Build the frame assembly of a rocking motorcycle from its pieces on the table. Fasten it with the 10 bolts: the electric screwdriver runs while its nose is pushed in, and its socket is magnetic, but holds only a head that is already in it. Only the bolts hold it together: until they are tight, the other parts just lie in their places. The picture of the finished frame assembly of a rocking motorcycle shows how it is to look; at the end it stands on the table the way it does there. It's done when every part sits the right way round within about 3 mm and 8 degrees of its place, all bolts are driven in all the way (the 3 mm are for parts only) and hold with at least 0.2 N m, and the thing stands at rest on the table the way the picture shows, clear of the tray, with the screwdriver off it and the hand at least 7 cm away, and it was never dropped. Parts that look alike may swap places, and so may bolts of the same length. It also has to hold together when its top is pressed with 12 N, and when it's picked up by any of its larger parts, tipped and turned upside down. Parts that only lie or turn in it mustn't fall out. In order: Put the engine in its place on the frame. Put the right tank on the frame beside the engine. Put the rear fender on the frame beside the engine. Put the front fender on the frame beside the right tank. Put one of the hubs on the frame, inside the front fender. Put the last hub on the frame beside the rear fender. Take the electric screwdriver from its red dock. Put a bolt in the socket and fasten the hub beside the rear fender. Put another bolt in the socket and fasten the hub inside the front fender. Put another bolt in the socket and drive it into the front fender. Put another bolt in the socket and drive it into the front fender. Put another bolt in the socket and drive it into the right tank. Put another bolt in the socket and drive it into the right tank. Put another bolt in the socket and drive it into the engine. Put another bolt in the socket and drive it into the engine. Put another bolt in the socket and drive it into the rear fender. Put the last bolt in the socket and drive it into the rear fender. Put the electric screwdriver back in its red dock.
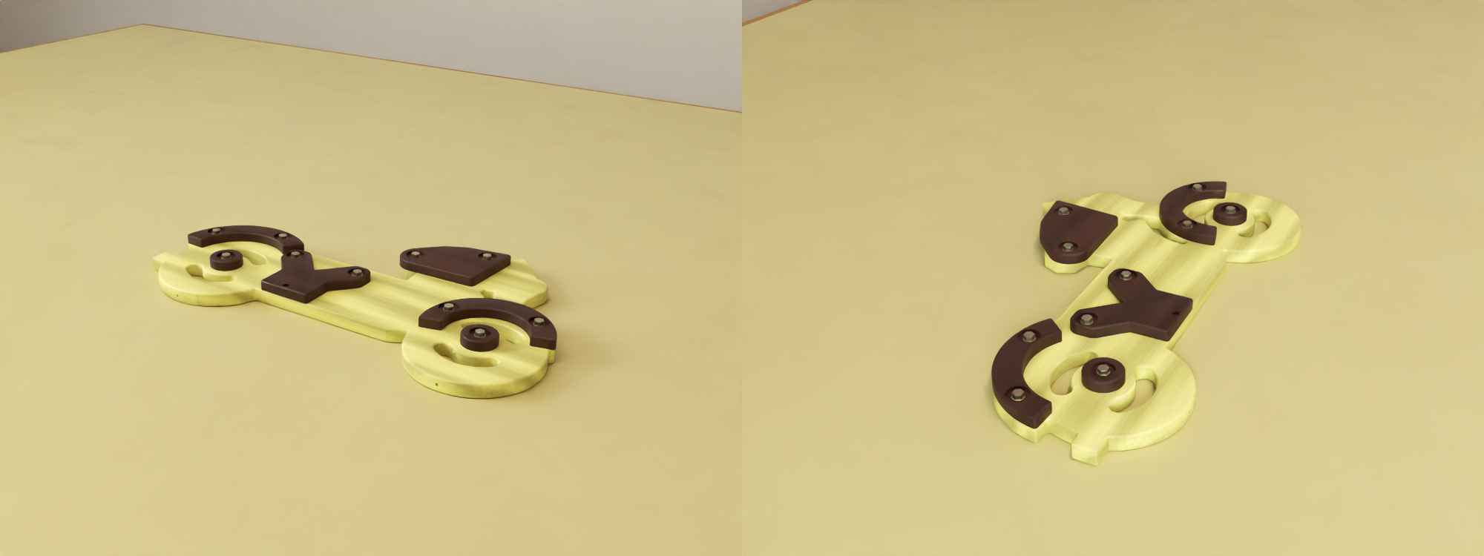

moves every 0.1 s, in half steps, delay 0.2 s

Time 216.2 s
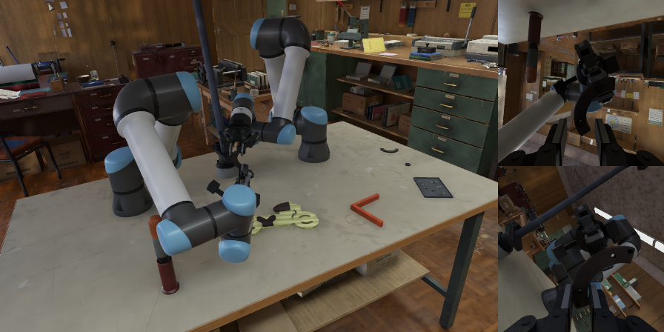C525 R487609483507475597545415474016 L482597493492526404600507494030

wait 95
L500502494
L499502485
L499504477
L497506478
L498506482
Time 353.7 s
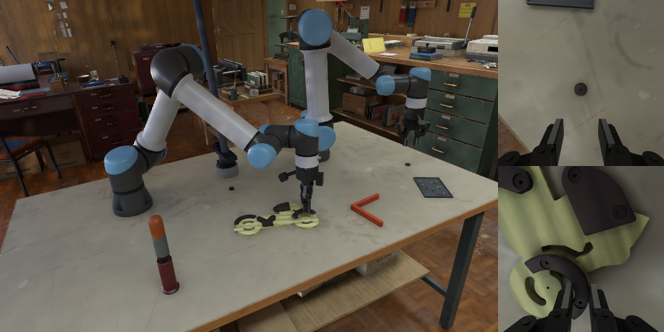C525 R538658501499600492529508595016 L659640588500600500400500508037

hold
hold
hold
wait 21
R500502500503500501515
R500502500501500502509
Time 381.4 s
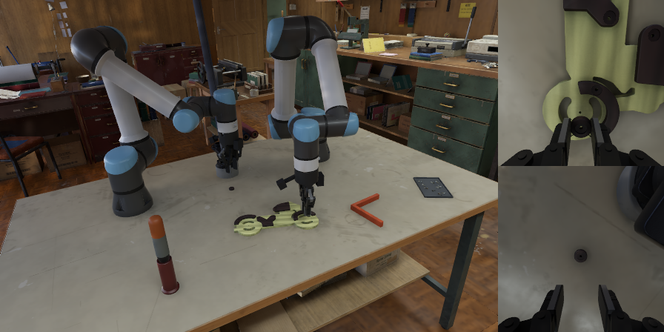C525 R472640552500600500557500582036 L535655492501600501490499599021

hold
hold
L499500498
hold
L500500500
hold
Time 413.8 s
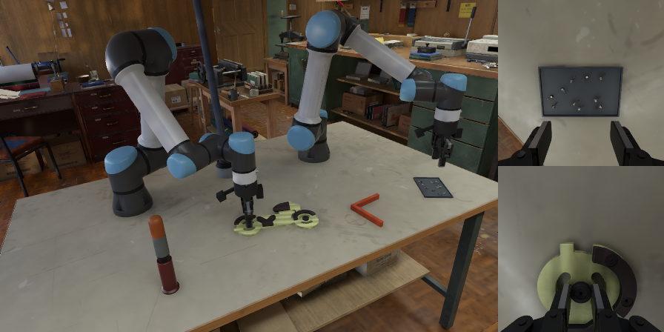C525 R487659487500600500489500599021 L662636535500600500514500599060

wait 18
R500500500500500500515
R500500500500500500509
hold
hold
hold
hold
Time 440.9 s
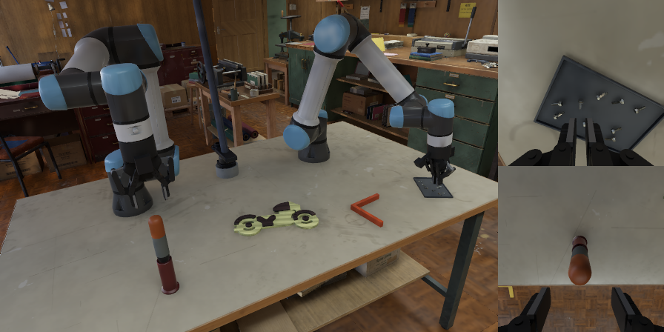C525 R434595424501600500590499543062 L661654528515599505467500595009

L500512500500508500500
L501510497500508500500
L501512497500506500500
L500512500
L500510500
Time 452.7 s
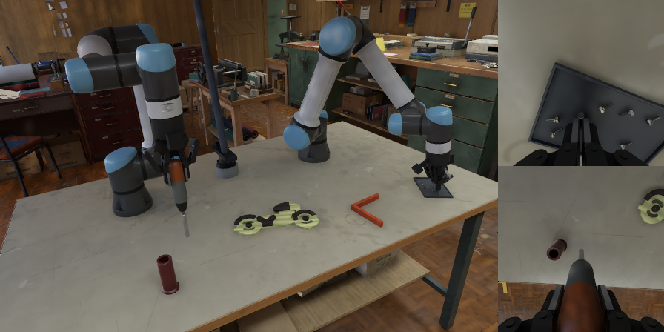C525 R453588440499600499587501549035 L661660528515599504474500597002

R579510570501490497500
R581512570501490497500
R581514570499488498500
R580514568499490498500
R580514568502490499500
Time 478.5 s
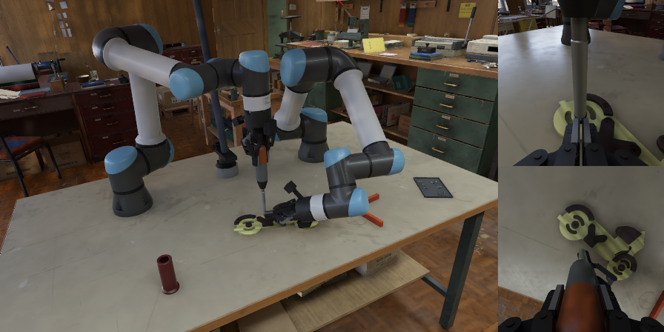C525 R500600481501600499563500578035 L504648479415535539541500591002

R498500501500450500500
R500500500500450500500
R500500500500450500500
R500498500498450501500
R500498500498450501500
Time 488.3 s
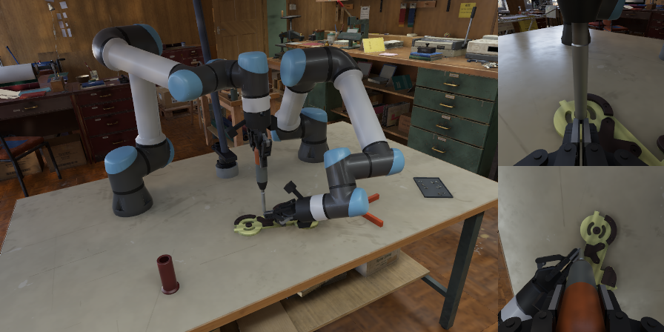C525 R500601480501600500463501593035 L504648479415535539541500591004

hold
hold
hold
hold
hold
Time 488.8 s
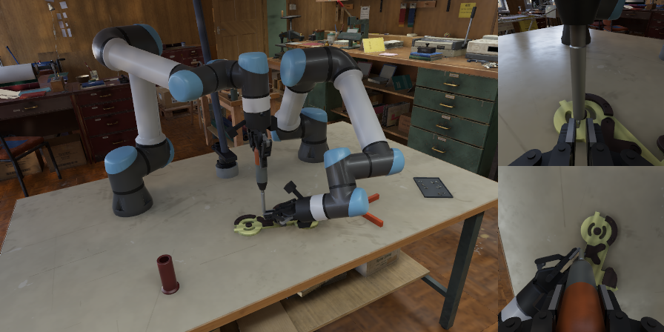C525 R500601480501600499463501593035 L504648479415535539541500591010

R497498503 L504500499
R485498507 L516500492
R471504514 L530504494496504495500
R454520520 L537514515488510479500
R445538525501500502500 L536522536480516465500
R452542521 L527528550477520457500
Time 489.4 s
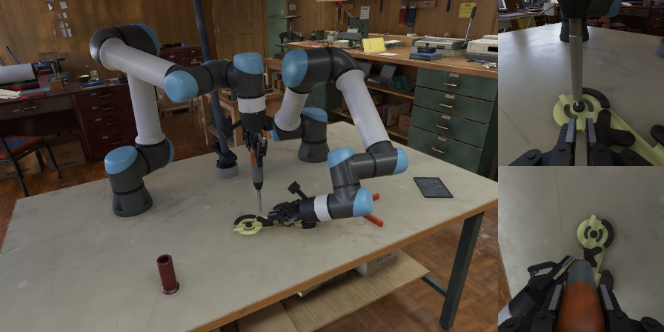C525 R494603483501600499463501593035 L509649480418542540545501590010

R467538515 L517532549478518459500
R484526508 L507532533483512470500
R496514501 L503530516492508482500
R500504500 L500526506
R500500500 L499518503
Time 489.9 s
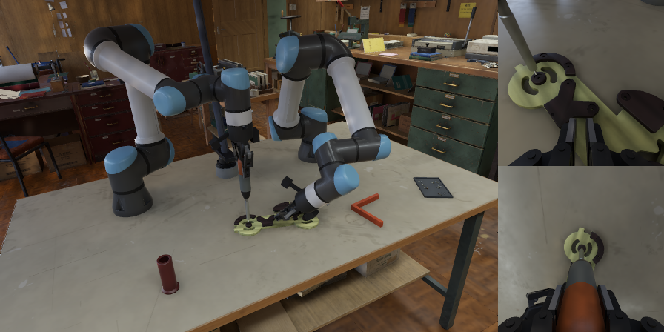C525 R487613487501600499463501593035 L514657489440568541556500583010

hold
R500498500
hold
L498510501
hold
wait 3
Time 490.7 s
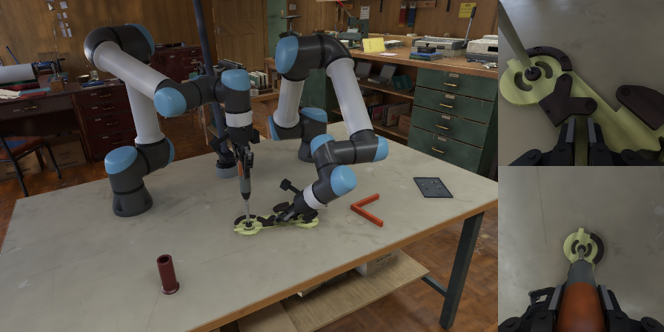C525 R487613487501600499463501593035 L514658489440569541556500583010

hold
hold
hold
hold
hold
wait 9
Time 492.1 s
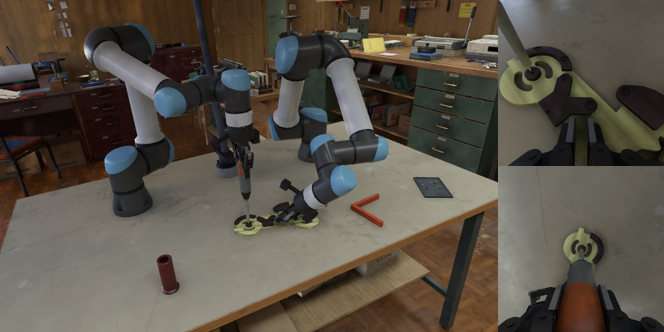C525 R487613487501600499463501593035 L514658489440569541556500583010

hold
hold
hold
hold
hold
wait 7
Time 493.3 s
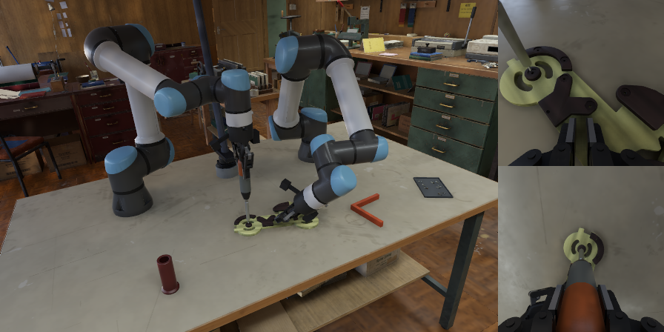C525 R487613487501600499463501593035 L514658489440569541556500583010

hold
hold
hold
hold
hold
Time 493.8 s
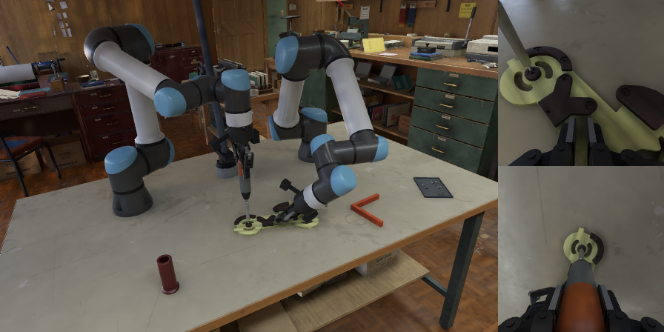C525 R487613487501600499463501593035 L514658489440569541556500583010

hold
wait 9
R500502500
R500508500
R500510500
R500506500
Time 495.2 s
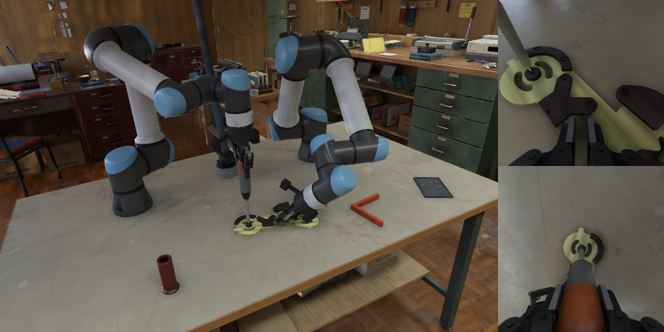C525 R487613487501600499463501593035 L514658489440569541556500583010

R500502500
hold
hold
hold
hold
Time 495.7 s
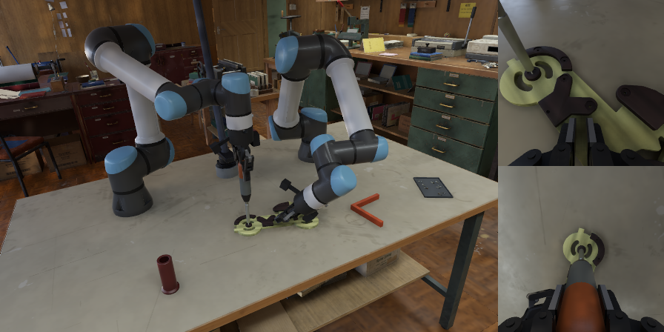C525 R487615487501600499463501593035 L514658489440569541556500583010

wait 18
R500500500
R500502500
R500504500
R502502499
R503500501
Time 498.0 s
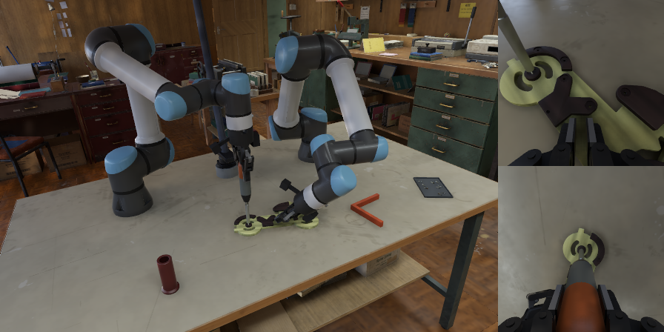C525 R487616487500600499463501593035 L514658489440569541556500583010

hold
R499500503
hold
R498500501
R499500498
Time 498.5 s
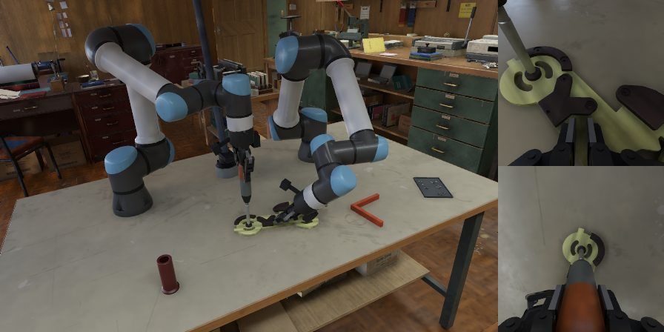C525 R487616487501600499463501593035 L514658489440569541556500583010

hold
R501502497
R502504499
R500506500
hold
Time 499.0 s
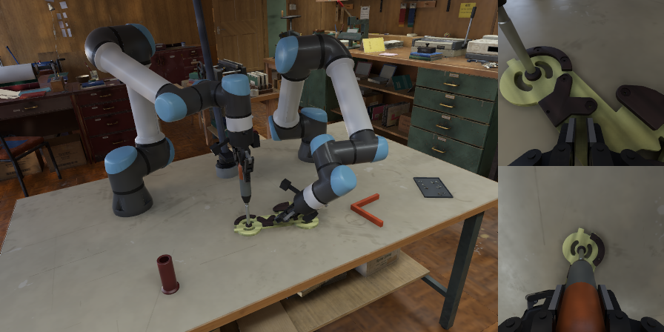C525 R487616487500600500463501593035 L514658489440569541556500583010

R500506500
R500506500
hold
R500506500
hold
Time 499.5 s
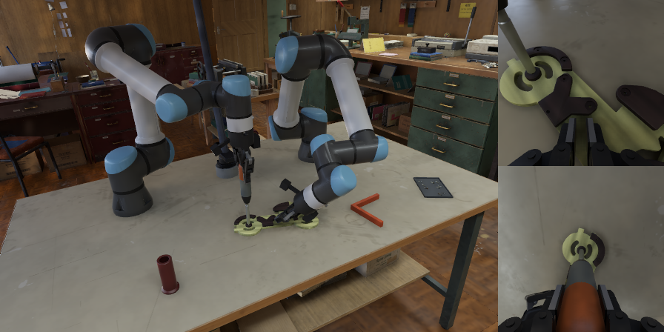C525 R487617487500600499463501593035 L514658489440569541556500583010

hold
hold
hold
R498506501
hold
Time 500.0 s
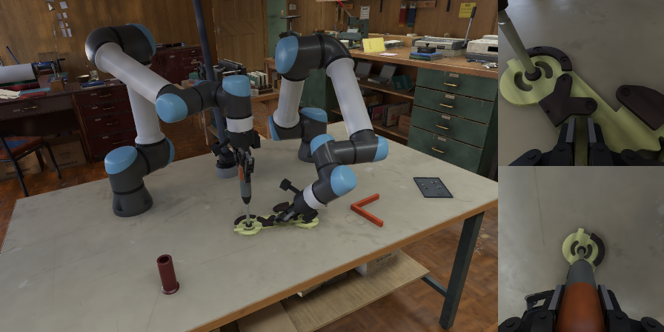C525 R487617487500600499463501593035 L514658489440569541557500583010

hold
R500506500
hold
hold
R500506500
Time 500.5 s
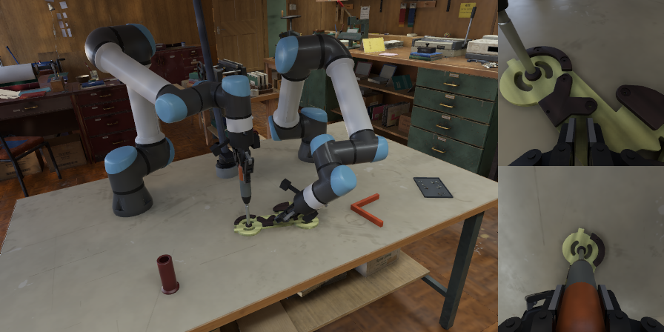C525 R487617487500600499463501593035 L514658489440569541557500583010

hold
hold
hold
R500506500
hold
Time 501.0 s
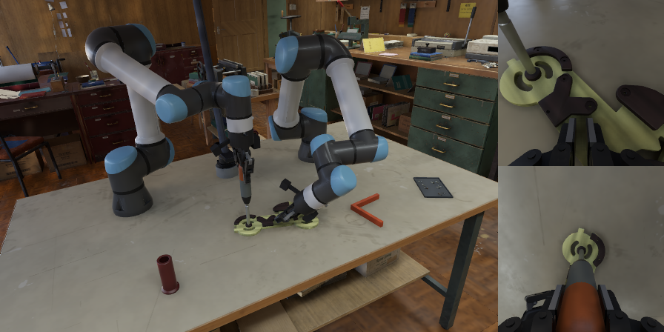C525 R487617487500600499463501593035 L514658489440569541557500583010

hold
R498506501
hold
R500506500
hold
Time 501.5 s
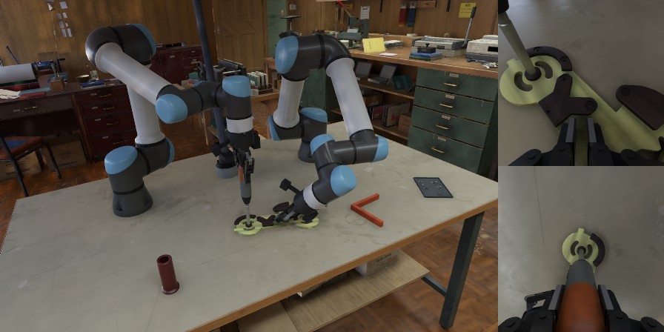C525 R487617487501600499463501593035 L514658489440569541557500583010

hold
R498506501
hold
hold
R500506500
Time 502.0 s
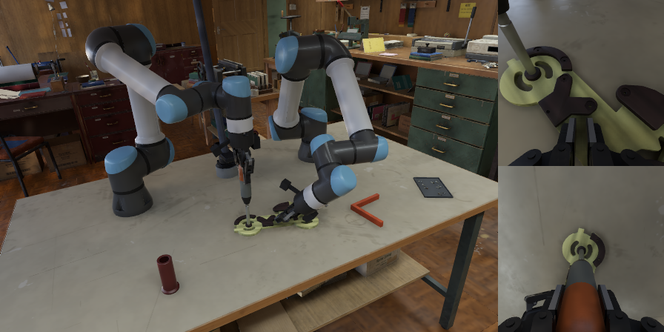C525 R487617487500600499463501593035 L514658489440569541557500583010

hold
hold
hold
R500506500
hold
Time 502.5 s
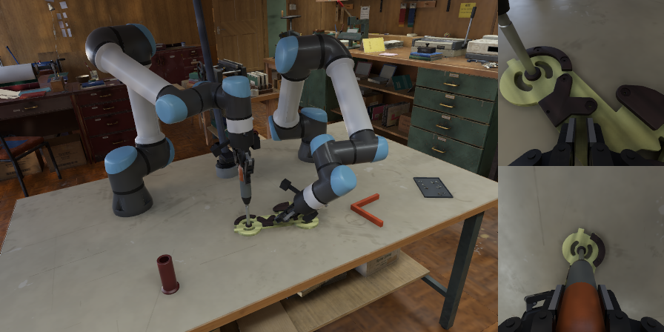C525 R487617487500600499463501593035 L514658489440569541557500583010

R498508501
hold
hold
hold
hold
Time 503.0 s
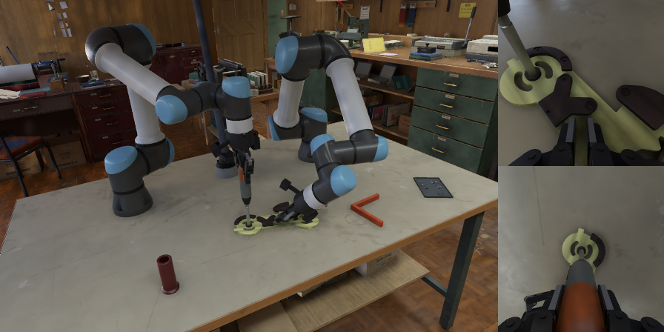C525 R487618487501600499463501593035 L514658489440569541557500583010

hold
hold
hold
hold
hold
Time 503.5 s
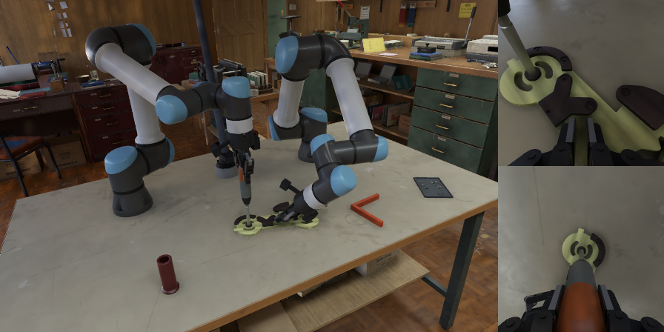C525 R487618487501600499463501593035 L514658489440569541557500582010

hold
hold
hold
hold
hold
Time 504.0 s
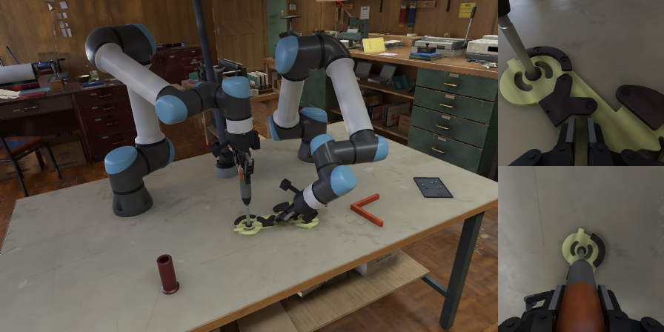C525 R487618487501600499463501593035 L514658489440569541557500582010

R500504500
R500500500
R500496500
R498496501
hold
R500498500
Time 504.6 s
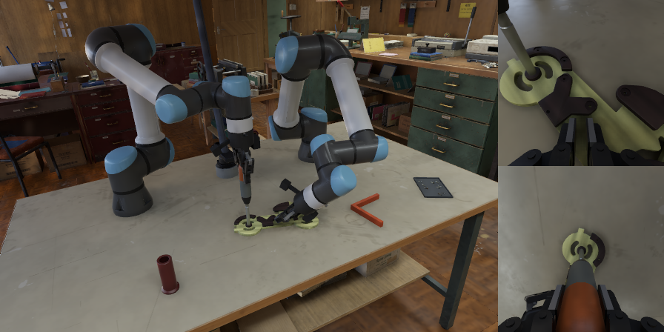C525 R487617487501600499463501593035 L514658489440569541557500582010

hold
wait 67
R500490500
R500480500
R504470501
R513466502 L498508501
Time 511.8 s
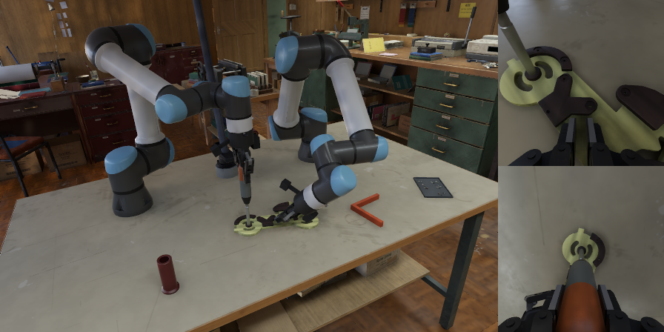C525 R487616487501600499463501593035 L514658489440569541557500582010

R539464502501498502500 L499494503499498498500
R568462502 L503474503501496497500
R588466504500496500500 L527450504504486494500
R597468505 L556438504508476491500
R599474506501496497500 L581446508511468490500
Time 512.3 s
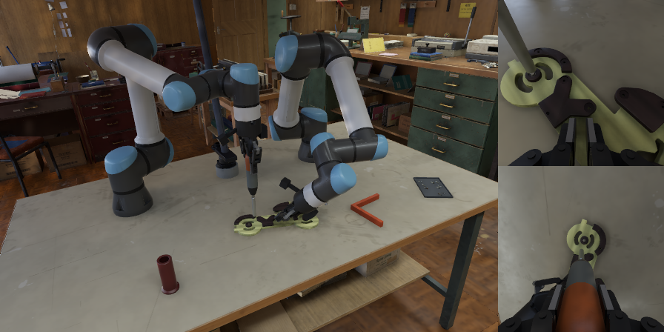C525 R497607487499600499462501592035 L514655490440569540554498584010

R600478508501496497500 L592462511514464487500
R602480508499496498500 L601476512516462486500
R599480506499496498500 L603486510516460486500
R597482507502496499500 L604492509518458483500
R597482507502496499500 L605494511518456483500
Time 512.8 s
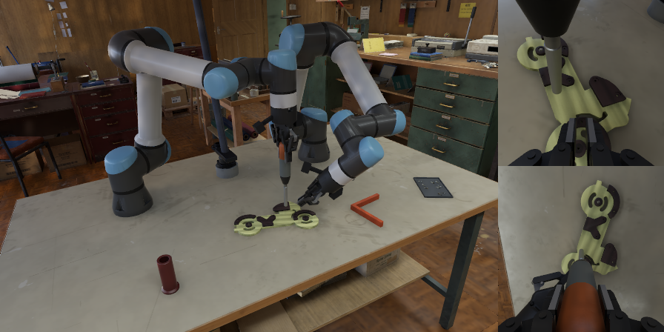C525 R524601489500600499458501591035 L538644492437573528524484596010

R586486505499496498500 L604496509518454483500
R573488505 L605498511519452481500
R554490503 L603496511521452480500
R533494504 L601496517521452480500
R516496503 L602496520519450481500
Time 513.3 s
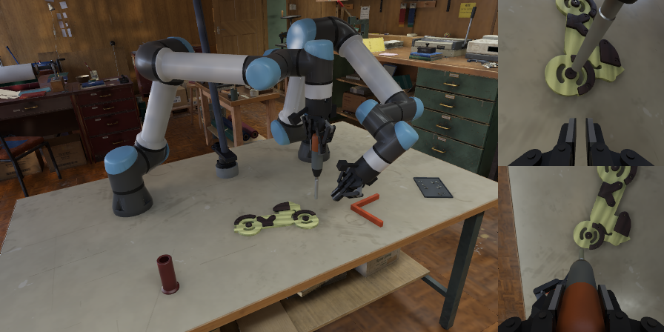C525 R547597490500600499456501590035 L566642495440579514478467592010

R504496501 L599498525519450481500
L601498529520448478500
L598500532520450478500
L593502538521450480500
L593504544521450480500
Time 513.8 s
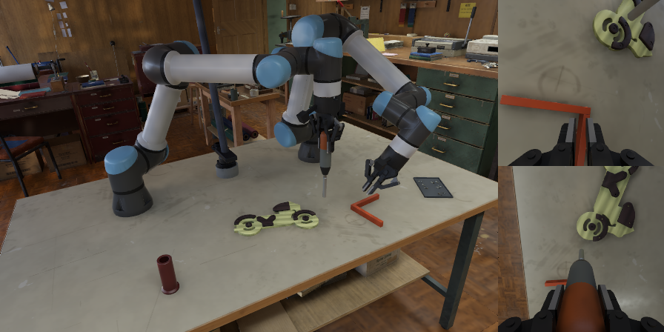C525 R550597491501600499456501590035 L594641501451587503434461563010

R500498500 L592504547518450479500
L591506549518450479500
L588508555521450480500
L587508557521452480500
L587508557519454481500
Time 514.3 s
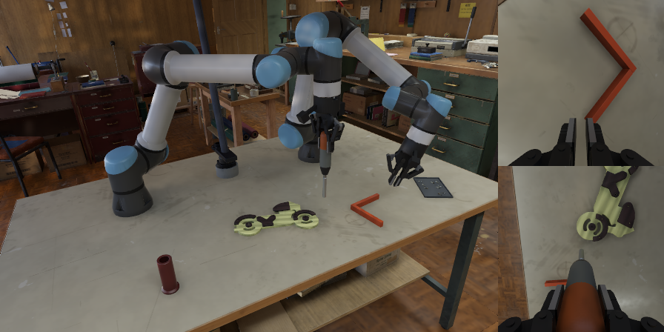C525 R550597491501600499456501590035 L619643513467594499407467518010

L588508559519456481500
L586510560518458483500
L588512561518458483500
L588514559518462483500
L585518558516464484500
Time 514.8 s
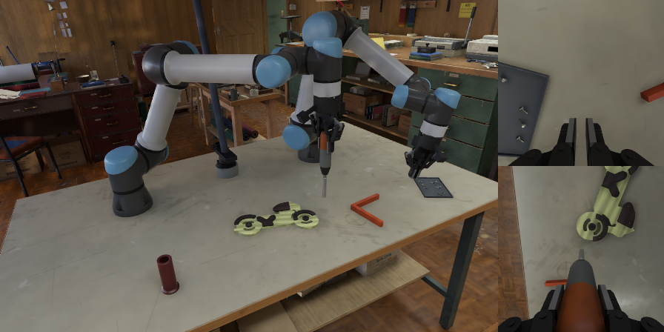C525 R550597491501600499456501590035 L640645528480598503405481477010

L577526552513470487500
L561530543511476490500
L541530526508484491500
L521528512504490494500
L506518504503496497500
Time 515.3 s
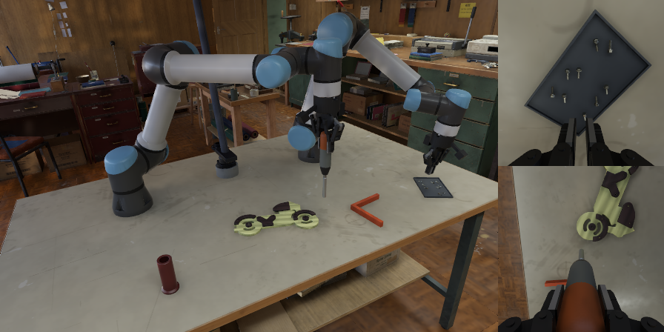C525 R550597491501600499456501590035 L663651543490599511417497445010

hold
L499500498
hold
hold
hold
